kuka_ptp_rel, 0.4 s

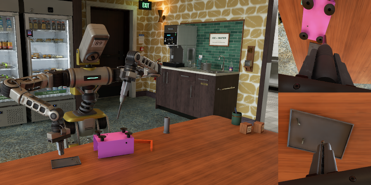R joints 86 67 -114 113 -104 60 33, 384 -292 820, 8 6 -100, 28 -96 -3, 2. L joints 101 28 -75 90 -74 94 149, 450 47 1125, 2 -29 -96, 99 -12 6, 32. Torso joints 413. Base. Camera 1692 -629 1411, -83 52 -20, 53 85 2

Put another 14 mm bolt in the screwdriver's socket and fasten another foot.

R: PTP_REL {A1 -0.22, A2 5.27, A3 2.42, A4 1.82, A5 2.88, A6 -9.76, A7 -15.02}
R: GRIP(0.0)
L: GRIP(22.1)
